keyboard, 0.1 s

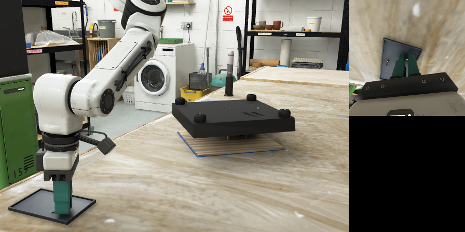R -220 355 648, -5 100 -1, 10 0 -99, 12. Base. Camera 375, 0 26 97, 100 0 0

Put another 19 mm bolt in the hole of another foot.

> d3 r1 w1 z8
